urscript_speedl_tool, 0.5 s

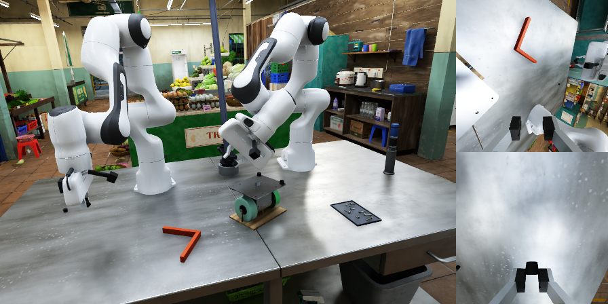R -455 391 782, 1 100 0, 26 0 -97, 15. L -2 319 902, -71 68 -18, -66 -73 -18, 27. Camera 541, -1 31 95, 100 5 0

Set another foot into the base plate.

speedl(in_tool([0.198, 0.075, -0.060, 0.01, 0.69, 0.01]), a=5) # right
rq_move(254) # right
speedl(in_tool([0.052, 0.110, 0.050, -0.71, 0.00, 0.00]), a=5) # left
rq_move(170) # left
